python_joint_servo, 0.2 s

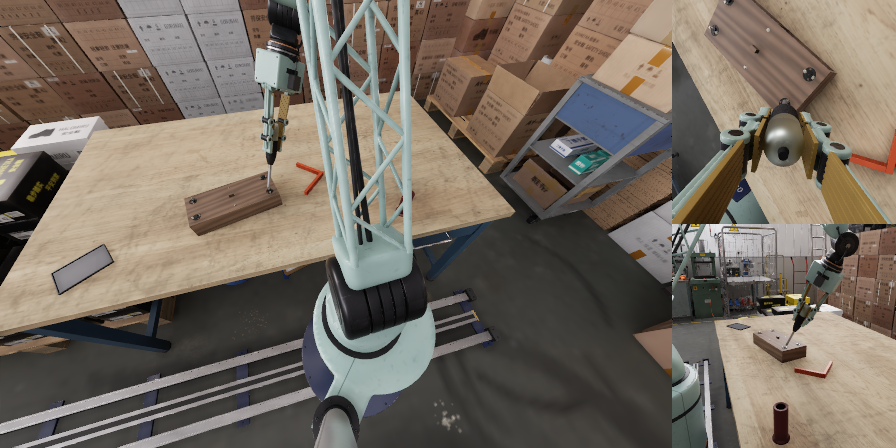R joints 43 26 114 24 62 -59, 520 -295 211, 1 47 -88, 1 -88 -47, 35. Torso joints 9. Base. Camera 17 147 668, 29 -49 -82, -86 -51 0
arm.servo_j([0.752, 0.459, 1.982, 0.414, 1.082, -1.029])
arm.gripper.move(0.035)
torso.move(0.009)
base.move(0.000, 0.000, 0.000)

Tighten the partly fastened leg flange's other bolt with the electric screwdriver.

arm.servo_j([0.714, 0.404, 2.024, 0.386, 1.014, -0.972])
arm.gripper.move(0.023)
